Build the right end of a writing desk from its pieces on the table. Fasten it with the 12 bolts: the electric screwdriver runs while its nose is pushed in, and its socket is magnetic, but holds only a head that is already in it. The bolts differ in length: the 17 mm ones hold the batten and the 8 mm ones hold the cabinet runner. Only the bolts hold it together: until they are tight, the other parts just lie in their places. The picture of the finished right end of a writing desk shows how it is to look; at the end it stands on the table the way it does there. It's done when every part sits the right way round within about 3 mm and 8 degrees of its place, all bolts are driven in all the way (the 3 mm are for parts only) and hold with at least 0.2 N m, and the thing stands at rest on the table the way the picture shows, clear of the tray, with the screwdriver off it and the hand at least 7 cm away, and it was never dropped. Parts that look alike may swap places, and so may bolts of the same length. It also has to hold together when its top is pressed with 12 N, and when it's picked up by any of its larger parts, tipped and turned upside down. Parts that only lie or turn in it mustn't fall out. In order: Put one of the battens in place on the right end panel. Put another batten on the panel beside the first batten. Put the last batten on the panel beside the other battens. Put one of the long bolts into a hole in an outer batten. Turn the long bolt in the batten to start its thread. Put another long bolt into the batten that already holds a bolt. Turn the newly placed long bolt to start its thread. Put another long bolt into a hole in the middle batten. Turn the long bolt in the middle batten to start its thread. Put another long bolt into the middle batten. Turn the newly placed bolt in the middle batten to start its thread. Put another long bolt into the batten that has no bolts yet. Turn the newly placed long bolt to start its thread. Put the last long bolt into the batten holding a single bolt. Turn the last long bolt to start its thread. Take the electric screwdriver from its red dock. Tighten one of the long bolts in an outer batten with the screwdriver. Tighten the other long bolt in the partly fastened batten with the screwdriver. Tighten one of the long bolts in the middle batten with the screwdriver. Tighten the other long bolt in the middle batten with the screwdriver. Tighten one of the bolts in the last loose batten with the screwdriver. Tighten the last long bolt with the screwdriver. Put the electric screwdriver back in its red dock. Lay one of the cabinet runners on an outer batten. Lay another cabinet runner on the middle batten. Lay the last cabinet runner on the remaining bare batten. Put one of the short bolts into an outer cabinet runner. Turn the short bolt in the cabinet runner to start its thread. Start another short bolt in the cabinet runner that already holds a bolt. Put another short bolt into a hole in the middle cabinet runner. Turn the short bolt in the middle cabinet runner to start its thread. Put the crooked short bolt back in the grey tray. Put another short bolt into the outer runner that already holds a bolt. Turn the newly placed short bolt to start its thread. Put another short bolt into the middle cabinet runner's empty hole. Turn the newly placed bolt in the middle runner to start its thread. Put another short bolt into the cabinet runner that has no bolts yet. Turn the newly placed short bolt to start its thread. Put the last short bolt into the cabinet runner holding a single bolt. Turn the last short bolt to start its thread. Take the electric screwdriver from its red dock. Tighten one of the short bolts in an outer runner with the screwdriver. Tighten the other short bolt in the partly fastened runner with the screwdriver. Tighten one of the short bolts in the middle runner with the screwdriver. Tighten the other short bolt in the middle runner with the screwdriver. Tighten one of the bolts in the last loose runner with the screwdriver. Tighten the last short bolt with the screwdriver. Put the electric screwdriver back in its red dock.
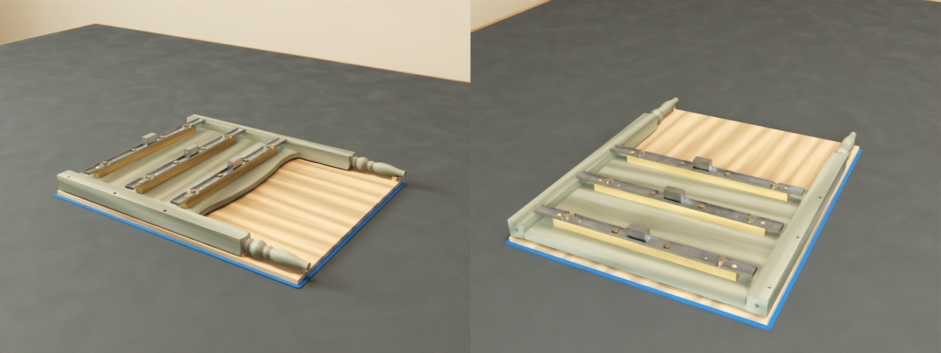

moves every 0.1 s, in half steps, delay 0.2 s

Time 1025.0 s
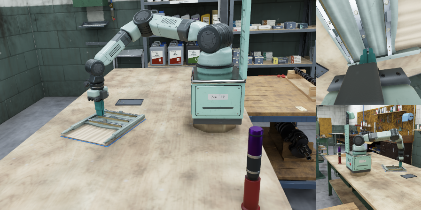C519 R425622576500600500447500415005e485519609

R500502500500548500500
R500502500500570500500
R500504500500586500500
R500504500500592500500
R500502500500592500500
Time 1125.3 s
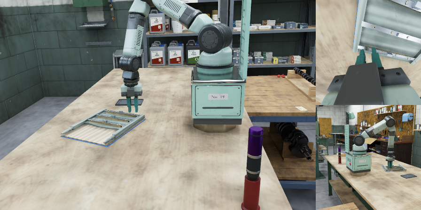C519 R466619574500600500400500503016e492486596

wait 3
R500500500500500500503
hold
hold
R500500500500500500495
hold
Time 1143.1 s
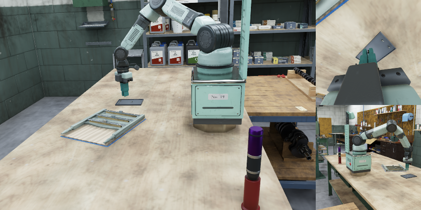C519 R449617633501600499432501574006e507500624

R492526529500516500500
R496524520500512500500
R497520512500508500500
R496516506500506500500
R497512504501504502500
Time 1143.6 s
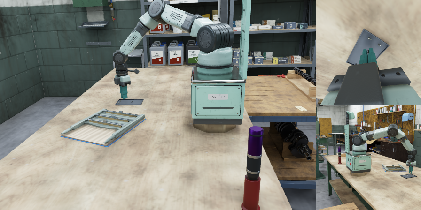C519 R447623639501600499441501581006e505508626

R498510501
R499508498500502500500
hold
R500502500
hold
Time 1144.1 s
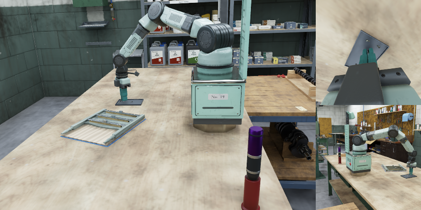C519 R447625639500600500444500583006e504510626

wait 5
R500502500
R502504499
R502504499
R500504500
R500504500
hold
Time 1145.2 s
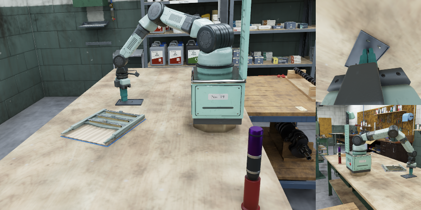C519 R447626639500600500444500583006e504510626

hold
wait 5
R498500501500500500515
R500500500500500500507
hold
R500500500
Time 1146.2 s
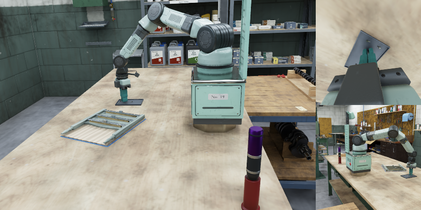C519 R447627639500600500444500583019e503511626

hold
hold
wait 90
R500496500
R500486500
R500472500499500503500
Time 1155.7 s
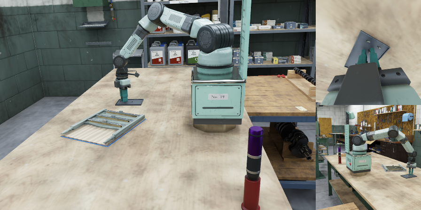C519 R447626639500600500444500583013e504510626

R499456498495500509500
R496450497488500517503
R495456498482500527500
R495470498477500531497
R495486498479500530500
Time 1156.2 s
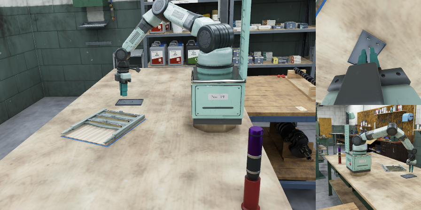C519 R446616639488599492444500583013e513504630

R494498496484502526500
R496504497487502520500
R499508498489500514500
R499510498492500511500
R497510499495500509500
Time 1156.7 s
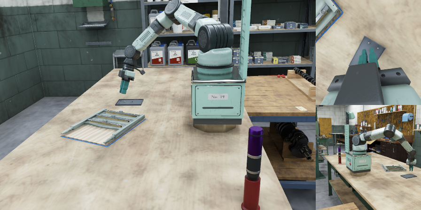C519 R445615638468592478444501583010e527510640

R500512500
R499508498499500503500
hold
R502500499498500501500
hold
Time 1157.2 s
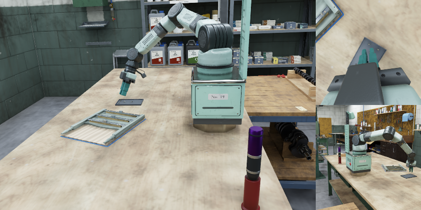C519 R445617638464590476444500583010e529513641

hold
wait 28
R501502502
R503506505499498503500
R506510508495498507503
R506510508490496512500
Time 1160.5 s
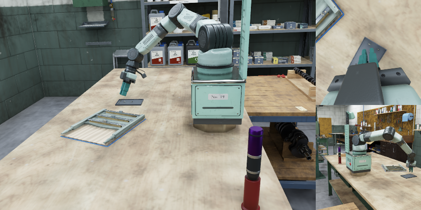C519 R445618638464590475444500583010e530515642

R503510505487494515500
R502510504485490520495
R504508503483490524500
R504508503479490526500
R500506500481490525500
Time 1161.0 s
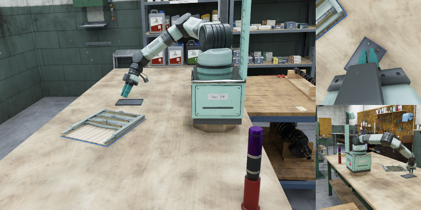C519 R446620640453579461438501579007e542531647

R500504500482492522500
R500502500485492519497
R500504500488494517500
R500504500491496513500
R502504499493496508500
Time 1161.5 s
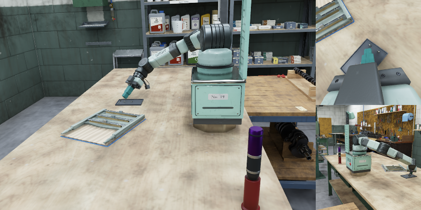C519 R446621640443562446432501573000e550549647

R500504500495496507500
R501508502
R501510502498500501500
R501510502
R500508500
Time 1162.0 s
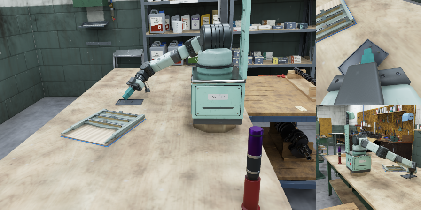C519 R447623640441556442430500572000e550555646

hold
hold
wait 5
R500502500
R497506499
hold
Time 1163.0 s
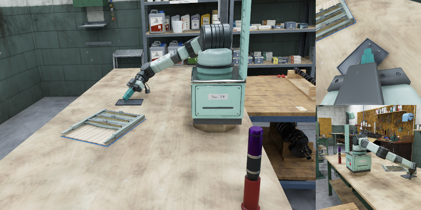C519 R447624640441556442430500572000e550556646

R499506498e504512498
R499504498
R498502496
R496500497
hold
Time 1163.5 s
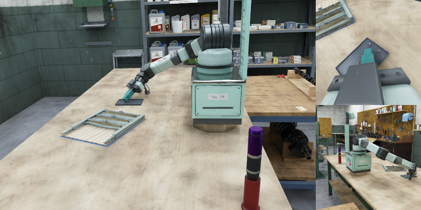C519 R446625639441556442430500572000e550558646

R497500499
hold
hold
hold
hold
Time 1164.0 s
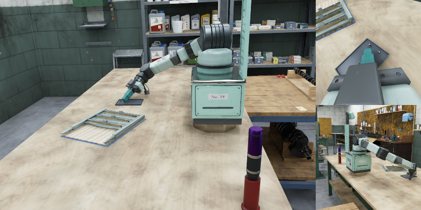C519 R446625639441556442430500572000e549558646

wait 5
R499500498500500500511
hold
hold
hold
hold
R499498498
hold
R499500498
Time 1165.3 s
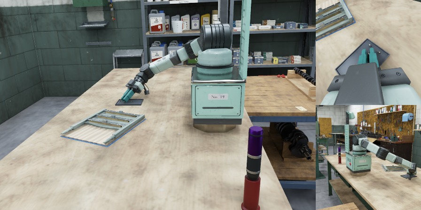C519 R446625639441556442430500572011e549557646

R499500498
hold
hold
R500500500
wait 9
R499502498
hold
R499500498
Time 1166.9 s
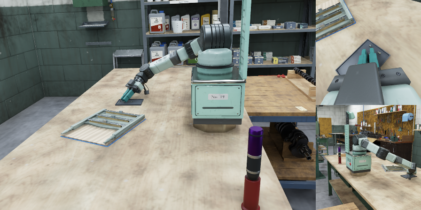C519 R445625638441556442430500572011e549557646

hold
hold
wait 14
R499500503
hold
hold
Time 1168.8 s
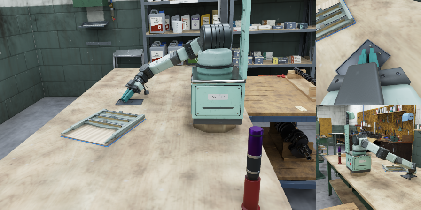C519 R445625638441556442430500572011e549557646

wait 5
R500500500500500500497
hold
R500500500500500500509
hold
hold
R500500500500500500497
hold
hold
hold
hold
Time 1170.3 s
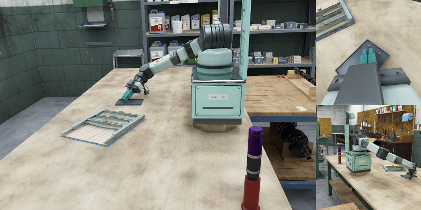C519 R445625638441556442430500572006e549557646

hold
R500500500500500500509
hold
hold
hold
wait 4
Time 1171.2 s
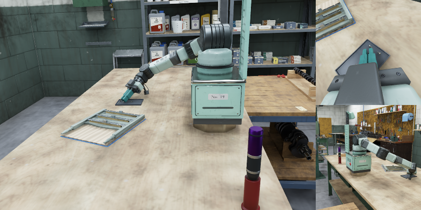C519 R445625638441556442430500572006e549557646

hold
hold
hold
R500500500500500500507
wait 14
R500492500
R500482500
R501470497503500496500
R504460489509496491500
R507450472517494485500
R511448450523492478500
